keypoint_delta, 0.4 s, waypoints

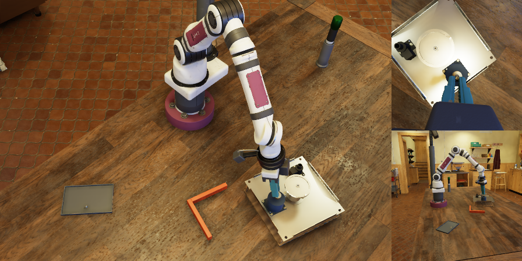R 234 994 559, 23 97 -7, -27 -1 -96, 6. Camera 1880, 1 79 61, 100 -2 0

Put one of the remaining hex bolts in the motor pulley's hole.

R501503499499501506497501497
